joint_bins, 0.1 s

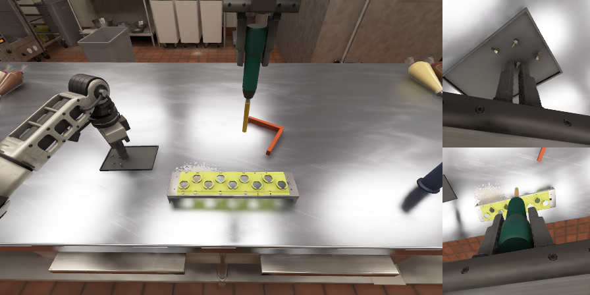R joints 112 15 -86 70 -74 105 -122, 487 -56 307, 2 1 -100, 0 -100 -1, 34. L joints 51 35 -39 75 -128 103 154, 524 296 15, 0 0 -100, 73 68 0, 9. Torso joints 326. Base. Head 0 45. Camera 122 0 442, 71 0 -71, 0 -100 0

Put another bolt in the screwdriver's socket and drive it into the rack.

128 128 128 128 128 128 128 57 128 128 128 128 128 128 128 22 128 128 128 128 128 128
